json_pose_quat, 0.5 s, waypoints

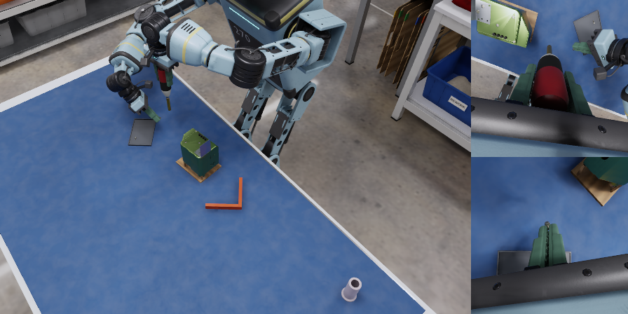R 511 -93 95, -36 50 -79, 44 84 33, 2. L 499 8 360, 0 0 -100, 21 -98 0, 37. Base. Camera 1013 1024 1329, -40 -48 -78, -78 63 1
{"right": {"position": [0.511, -0.093, 0.095], "rotation": [0.238, -0.180, -0.928, -0.224], "gripper": 0.002}, "left": {"position": [0.499, 0.008, 0.360], "rotation": [0.001, -0.994, -0.107, -0.002], "gripper": 0.037}, "base": [0.000, 0.000, 0.000]}

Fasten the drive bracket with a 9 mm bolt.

{"right": {"position": [0.505, -0.047, 0.132], "rotation": [0.355, -0.371, -0.788, -0.341], "gripper": 0.000}, "left": {"position": [0.498, 0.008, 0.361], "rotation": [0.001, -0.994, -0.106, -0.002], "gripper": 0.027}}
